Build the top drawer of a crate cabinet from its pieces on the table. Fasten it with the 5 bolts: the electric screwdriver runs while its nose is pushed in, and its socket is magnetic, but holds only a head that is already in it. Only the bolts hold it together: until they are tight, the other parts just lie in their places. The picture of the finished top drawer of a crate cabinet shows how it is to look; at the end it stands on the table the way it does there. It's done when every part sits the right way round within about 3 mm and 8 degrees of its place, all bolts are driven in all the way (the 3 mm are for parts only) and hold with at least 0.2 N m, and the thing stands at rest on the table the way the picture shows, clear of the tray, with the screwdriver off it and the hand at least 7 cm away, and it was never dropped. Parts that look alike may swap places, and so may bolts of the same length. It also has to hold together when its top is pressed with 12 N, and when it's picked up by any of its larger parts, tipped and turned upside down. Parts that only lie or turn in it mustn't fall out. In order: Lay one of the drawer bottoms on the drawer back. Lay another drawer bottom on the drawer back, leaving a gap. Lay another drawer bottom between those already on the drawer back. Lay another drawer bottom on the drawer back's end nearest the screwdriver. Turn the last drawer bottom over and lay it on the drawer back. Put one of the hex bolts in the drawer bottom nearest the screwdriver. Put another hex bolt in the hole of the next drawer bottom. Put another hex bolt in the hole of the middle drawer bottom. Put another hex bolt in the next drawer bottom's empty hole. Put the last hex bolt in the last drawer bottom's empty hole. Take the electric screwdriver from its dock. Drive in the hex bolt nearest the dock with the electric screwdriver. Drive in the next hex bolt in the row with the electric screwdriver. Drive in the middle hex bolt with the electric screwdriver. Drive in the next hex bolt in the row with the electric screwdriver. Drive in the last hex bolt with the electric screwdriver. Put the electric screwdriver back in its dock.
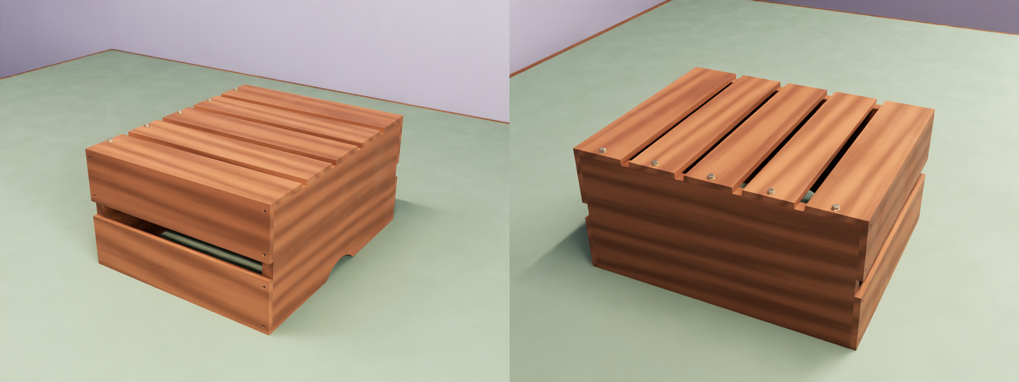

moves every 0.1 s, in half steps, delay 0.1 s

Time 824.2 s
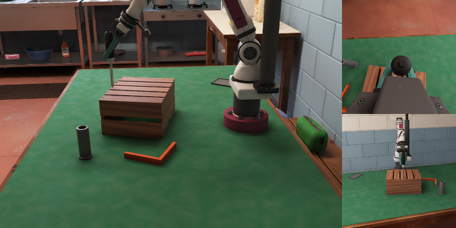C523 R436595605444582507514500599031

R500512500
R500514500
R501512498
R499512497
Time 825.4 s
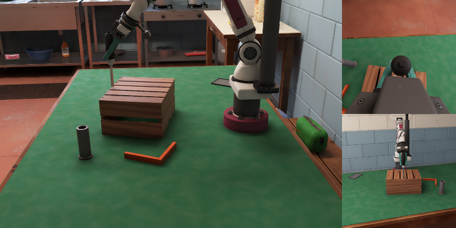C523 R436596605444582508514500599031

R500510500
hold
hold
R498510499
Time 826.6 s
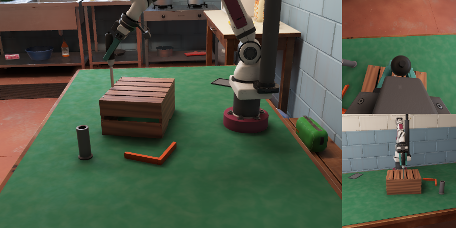C523 R436597605444582508514500599031

hold
R500512500
hold
hold
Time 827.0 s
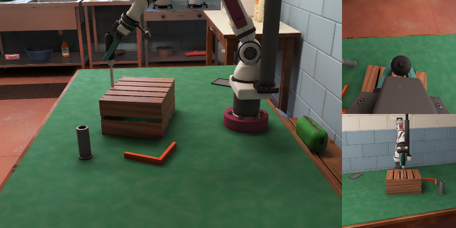C523 R436597605443582508514500599031

R498512499
hold
R499512502
R499512502
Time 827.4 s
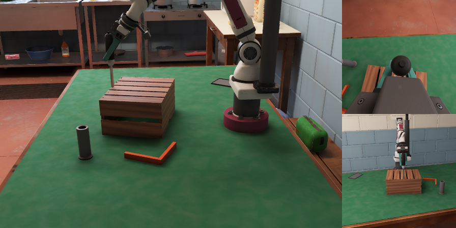C523 R436597605444582507514500599031

hold
R498512499
hold
R499512502
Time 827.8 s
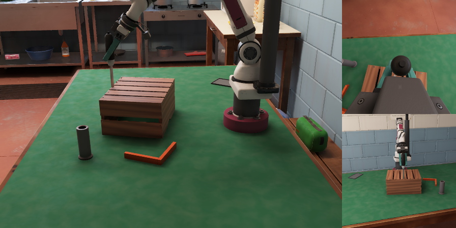C523 R436597605444582507514500599031

hold
R500512500
R500512500
hold
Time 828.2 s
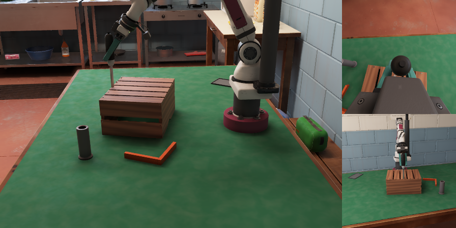C523 R436597606444582507514500599031

hold
hold
hold
hold
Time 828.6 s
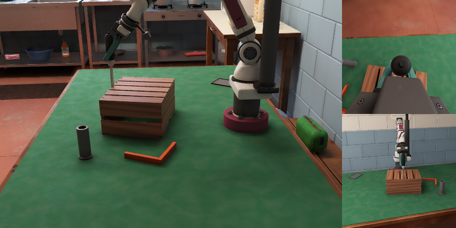C523 R436597606444582507514501599031

hold
hold
hold
hold
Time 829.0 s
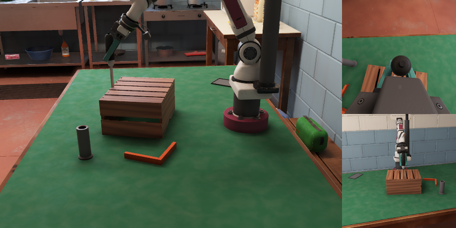C523 R436597606444582507513500599031

hold
hold
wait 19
R500492500
R502454501
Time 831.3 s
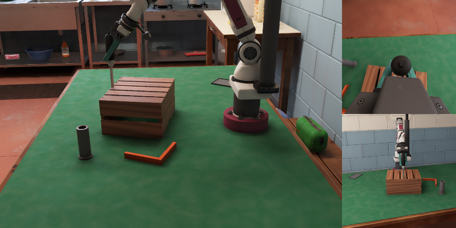C523 R436597606444582507514501599031

R503440508
R503456524
R507488544
R509502563
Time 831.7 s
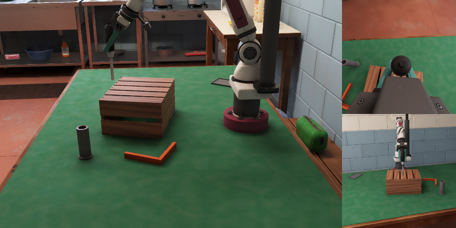C523 R436588609444582507513501599031

R509508563
R508516542
R506518519503502499500
hold
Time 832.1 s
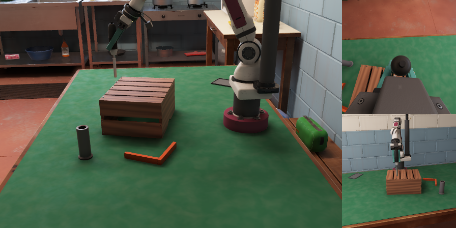C523 R438591619444582507513501599031

hold
R500498500
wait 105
R500500500
R500506500
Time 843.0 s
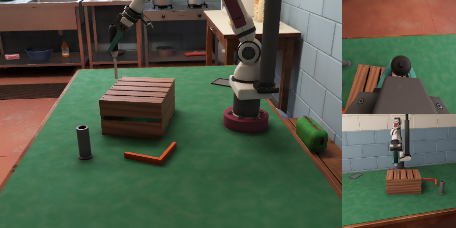C523 R438592619444583508514500599031

R499510502
R500510500
R500508500
R503506499
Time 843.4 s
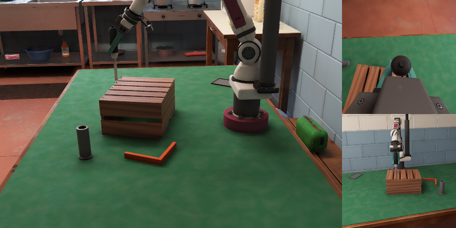C523 R438594619444582508514500599031

R503504499
R503504499
R500504500
R500504500
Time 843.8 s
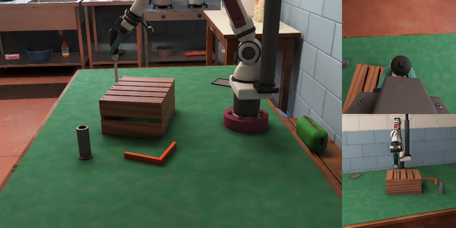C523 R438595619444583508514500599031

R500508500
R500512500
R498514499
R498514499
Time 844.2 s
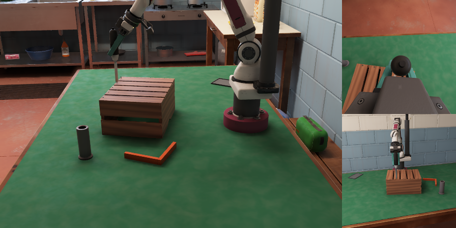C523 R438596619444583508514500599031

R497512501
hold
hold
R498512499
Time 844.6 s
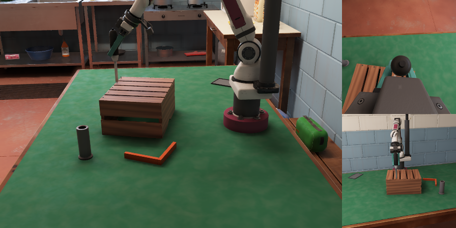C523 R438596619444583508514500599031

hold
R500512500
hold
hold
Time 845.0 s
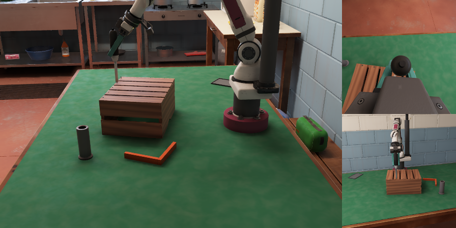C523 R438596619444583508514500599031

hold
hold
hold
hold
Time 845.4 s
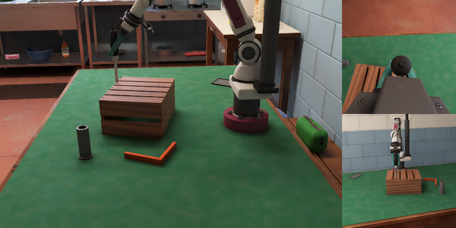C523 R438596619444583508514500599031

hold
hold
hold
hold
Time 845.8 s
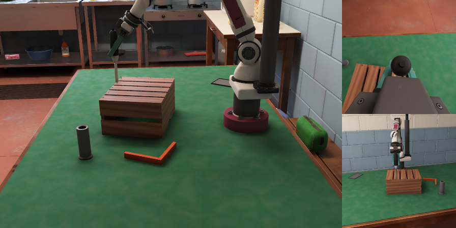C523 R438596619444583508514500599031

hold
hold
R498510499
hold
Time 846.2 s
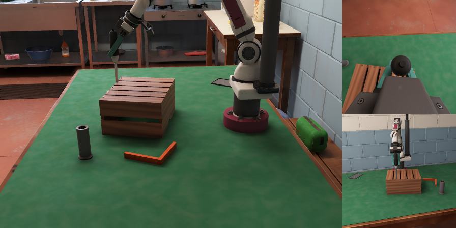C523 R438597619444583508514500599031

hold
hold
R498510499
R500510500
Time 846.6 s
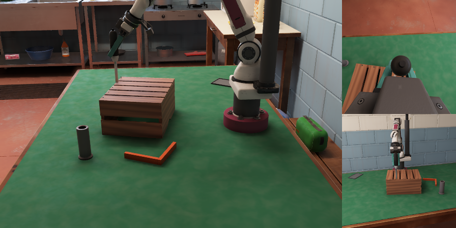C523 R438597619444583508514500599031

hold
hold
hold
R500510500
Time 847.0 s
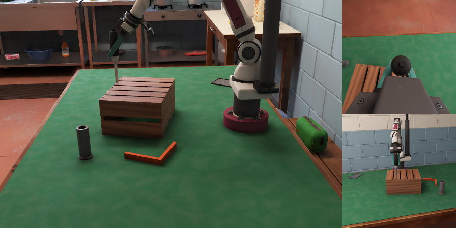C523 R438597619444583508514500599031

hold
hold
R497512501
hold
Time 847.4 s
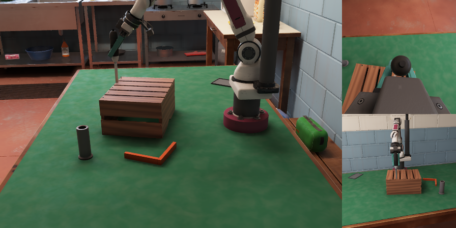C523 R438597619444583508514500599031

hold
hold
hold
hold
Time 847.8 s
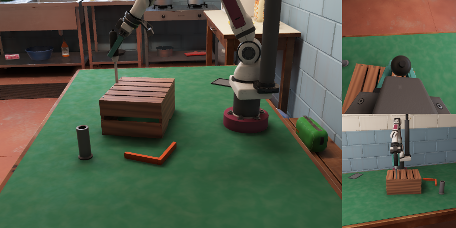C523 R438597619444583508514500599031

hold
hold
R499510502
hold
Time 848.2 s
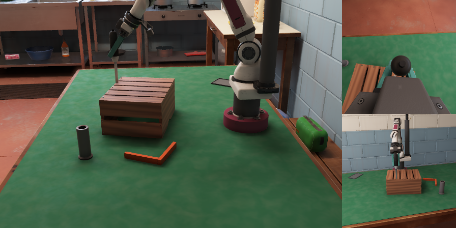C523 R438597619444583508514500599031

hold
hold
hold
hold
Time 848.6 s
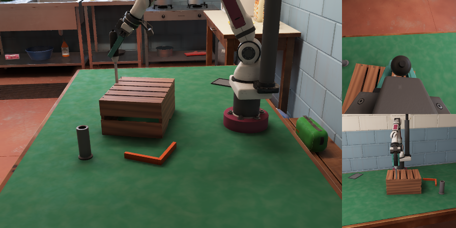C523 R438597619444583508514500599031

hold
hold
hold
hold
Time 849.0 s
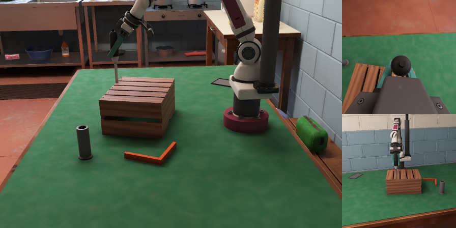C523 R438597619444583508514500599031

hold
hold
hold
hold
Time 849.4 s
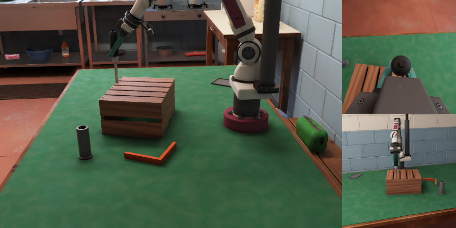C523 R438597619444583508514500599031

hold
hold
hold
hold
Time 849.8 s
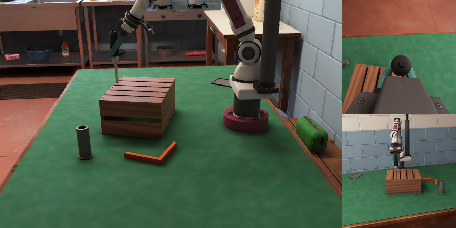C523 R438597619444583508514500599031

hold
hold
hold
hold
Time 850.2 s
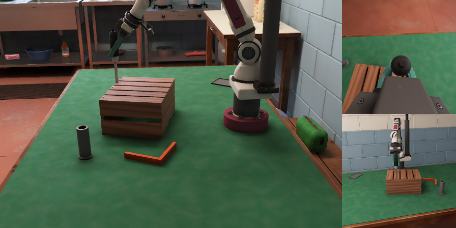C523 R438597619444583508514500599031

hold
hold
hold
hold
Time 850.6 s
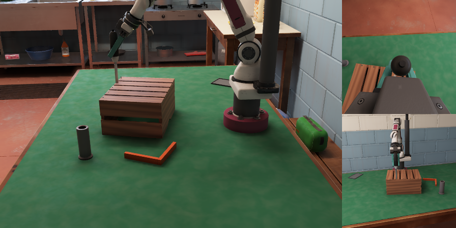C523 R438597619444583508514500599031

hold
R499498502
R501464503
R503442508
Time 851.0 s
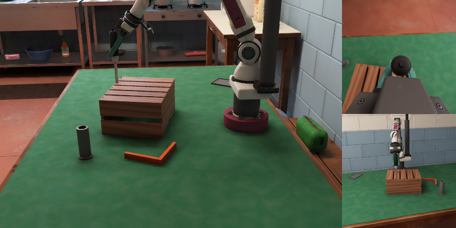C523 R438595620444583508514500599031

R504454522
R510486539
R513504558
R512506564
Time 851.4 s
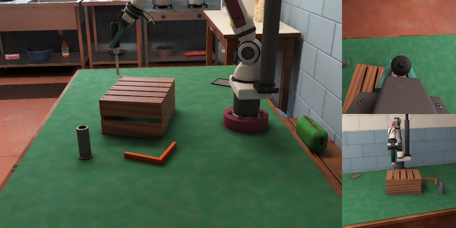C523 R440590627444583508514500599031

R507510548
R503514524
R503510508
hold
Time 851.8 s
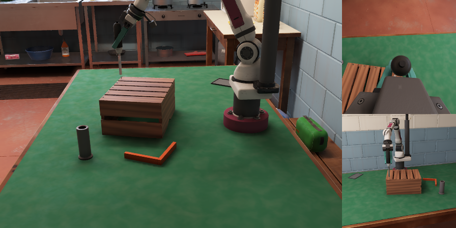C523 R441592634444582508514500599031

hold
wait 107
R501502498
R502508496
R502510496
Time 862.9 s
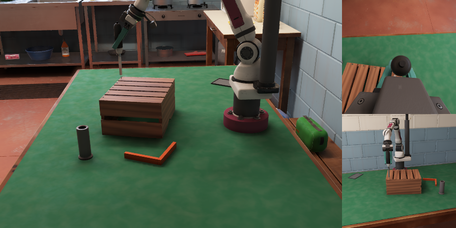C523 R441593634444582508514500599031

R501508498
R500506500
R500504500
hold
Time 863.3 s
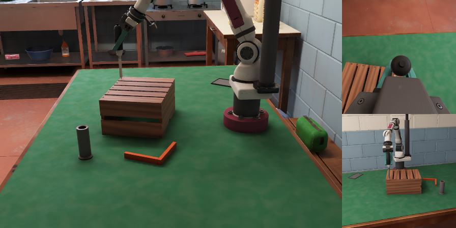C523 R441594633444582508514500599031

R501504498
R501506498
R500508500
R500510500
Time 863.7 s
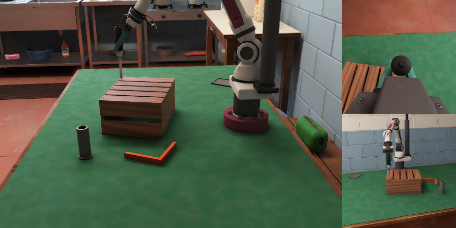C523 R441595633444582508514500599031

R500512500
R500512500
R500514500
hold
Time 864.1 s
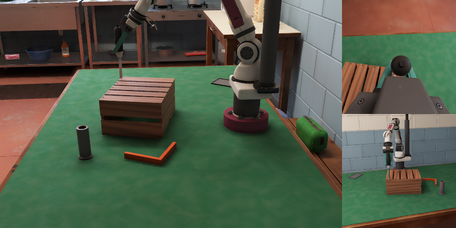C523 R441596633444582508514500599031

hold
hold
hold
hold
